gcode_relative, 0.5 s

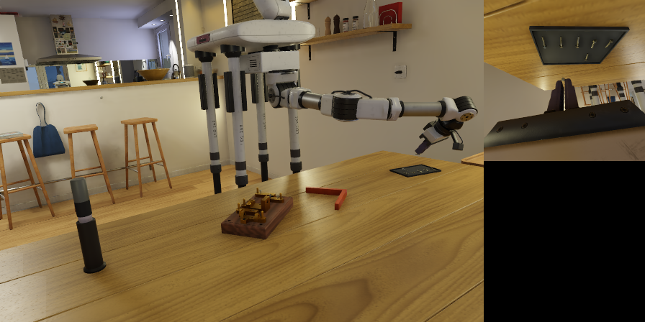R 678 291 77, -68 11 -73, -5 -99 -10, 5. Base. Camera 1423 -922 399, -84 49 -24, 52 85 -7

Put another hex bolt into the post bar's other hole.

G91 G1 X-13.6 Y-103.2 Z19.1 A-1.6 B-12.9 C19.8 S6.0
